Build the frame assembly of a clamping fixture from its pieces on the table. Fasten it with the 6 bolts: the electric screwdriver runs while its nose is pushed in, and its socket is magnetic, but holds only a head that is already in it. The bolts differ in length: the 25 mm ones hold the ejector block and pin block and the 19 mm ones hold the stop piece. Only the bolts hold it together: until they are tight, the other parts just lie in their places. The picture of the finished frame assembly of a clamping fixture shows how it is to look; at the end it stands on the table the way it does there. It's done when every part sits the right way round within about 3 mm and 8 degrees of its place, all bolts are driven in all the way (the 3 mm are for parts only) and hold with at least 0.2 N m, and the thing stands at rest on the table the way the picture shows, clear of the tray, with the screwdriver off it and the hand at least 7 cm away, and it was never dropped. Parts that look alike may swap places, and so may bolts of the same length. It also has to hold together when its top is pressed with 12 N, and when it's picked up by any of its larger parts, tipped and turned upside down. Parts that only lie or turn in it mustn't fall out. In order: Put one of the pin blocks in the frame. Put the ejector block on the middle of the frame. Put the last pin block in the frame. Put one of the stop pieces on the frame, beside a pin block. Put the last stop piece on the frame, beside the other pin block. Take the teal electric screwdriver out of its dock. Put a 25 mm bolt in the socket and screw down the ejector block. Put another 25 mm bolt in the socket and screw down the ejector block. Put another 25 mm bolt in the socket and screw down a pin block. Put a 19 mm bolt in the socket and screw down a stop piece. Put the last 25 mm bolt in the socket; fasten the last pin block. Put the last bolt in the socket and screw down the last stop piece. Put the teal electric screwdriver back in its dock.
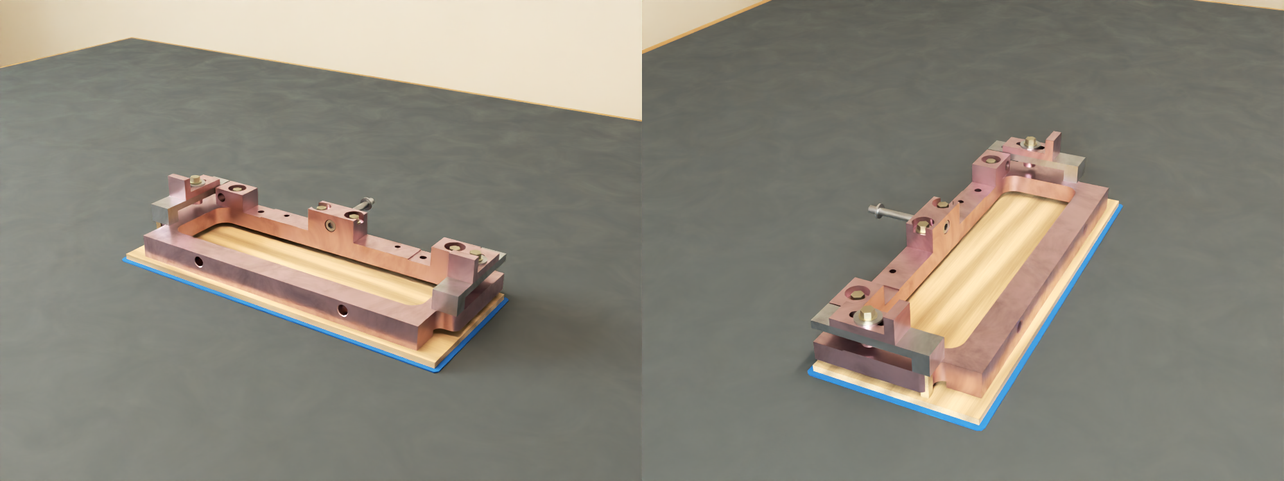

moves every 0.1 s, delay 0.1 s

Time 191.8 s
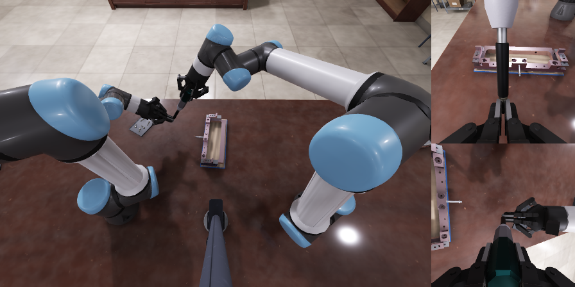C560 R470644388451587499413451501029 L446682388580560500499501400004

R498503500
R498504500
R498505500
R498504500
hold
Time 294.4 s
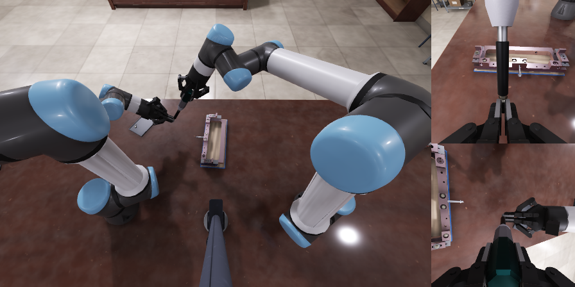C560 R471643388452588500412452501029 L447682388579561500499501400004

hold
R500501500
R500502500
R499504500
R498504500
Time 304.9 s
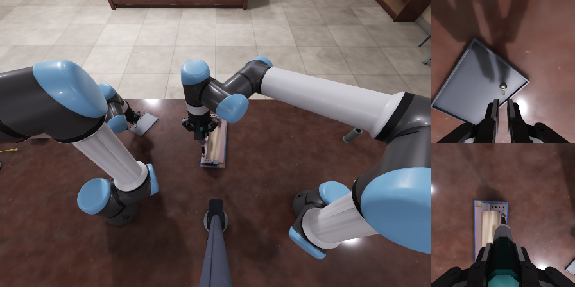C560 R487654348499600499400499501029 L389703400497597523401501485011

R500505499
R500505500
R500505500
R500505500
R500505500
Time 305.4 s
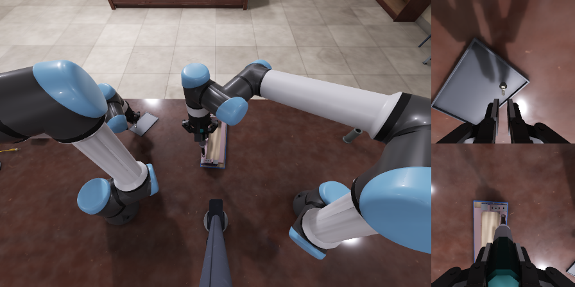C560 R487656348499600499400499501029 L389703400497597523401501485011

R500504500
R500505500
hold
R500504500
R500502500
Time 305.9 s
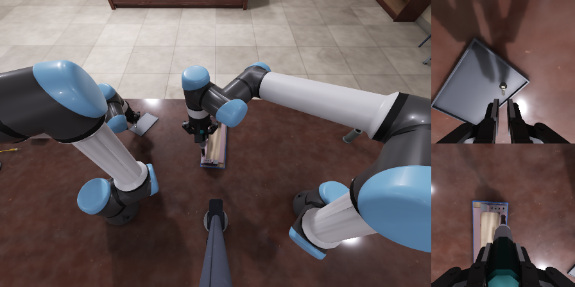C560 R487658348499600499400499501029 L389703400497597523401501485011

R500502500
R500503500
R500504500
R500505500
R500505500
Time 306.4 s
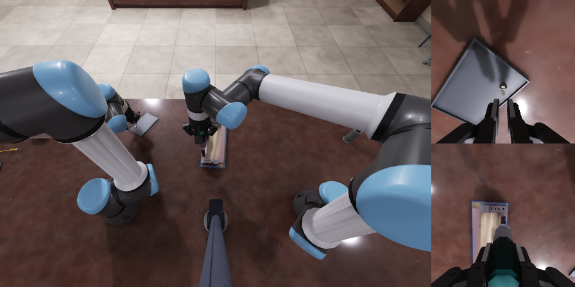C560 R487660348499600499400499501029 L389703400497597523401501485011

R500504500
R500503500
R500504500
hold
R500504500
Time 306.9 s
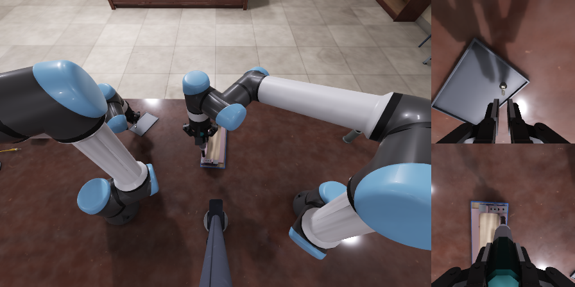C560 R487662348499600499400499501029 L389703400497597523401501485011

hold
R501504499
hold
hold
R500503500
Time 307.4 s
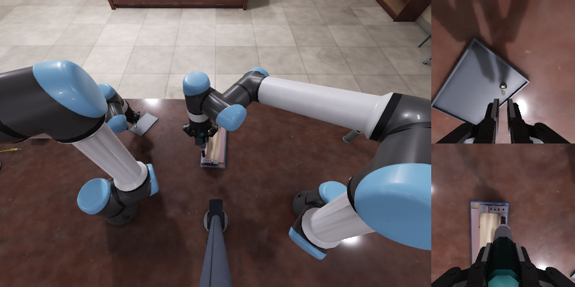C560 R487662348499600499400499501029 L389703400497597523401501485011

hold
hold
hold
R500504500 L500501500
L500503499
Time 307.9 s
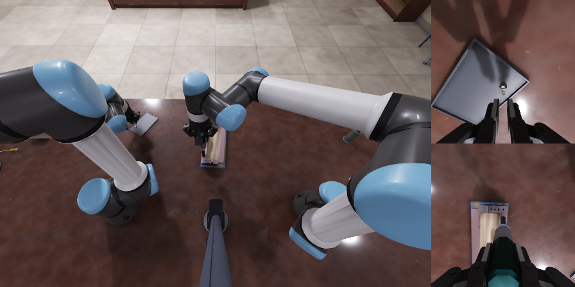C560 R487662348499600499400499501029 L389703400497597523401501485011

R500504500 L501506499500501500500
L501508500
R501504500 L501509500
R501504500 L500509499
L500507499500501500500
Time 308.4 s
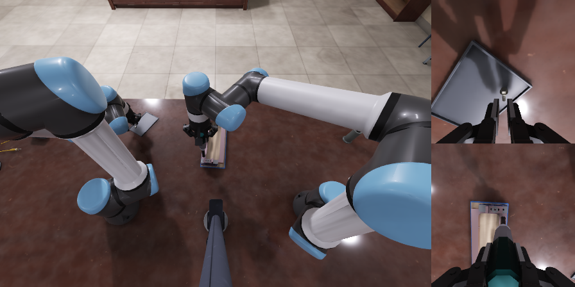C560 R487663348499600499400499501029 L389706400497597523401501486011

R500504499 L500505500
hold
R500504500 L500501500500500500489
R500504500
hold
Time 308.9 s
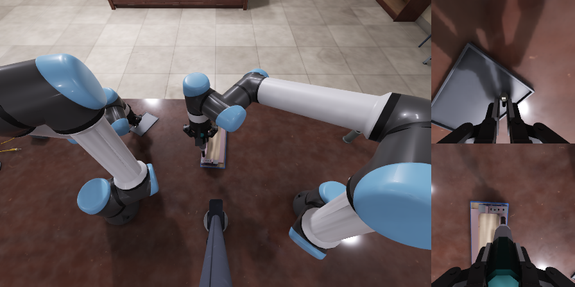C560 R487663348499600499400499501029 L389709400497597523401501487004

hold
R500504500
R500505500
hold
R501503500500500500500
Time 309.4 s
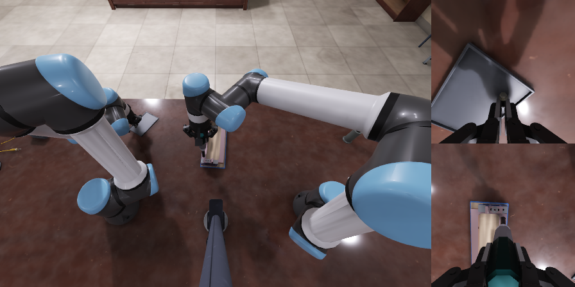C560 R487664348499600499400499501029 L389709400497597523401501487004

R501503499
R501504499
hold
R500504500
hold
